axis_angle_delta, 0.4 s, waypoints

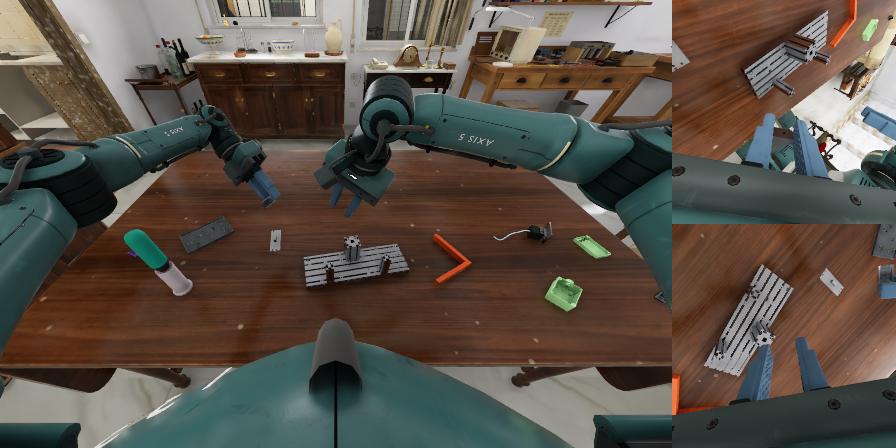R 457 -13 261, 22 25 -94, 49 81 32, 27. L 544 157 216, -41 -61 -67, -26 -63 73, 22. Base. Head 0 45. Camera 110 0 556, 71 0 -71, 0 -100 0

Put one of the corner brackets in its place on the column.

right position: 0.0 0.0 0.0; rotation: -0.45 0.54 -0.71 0.1
left position: -1.3 -11.2 0.4; rotation: -0.75 0.62 0.21 12.3; gripper: 0.0
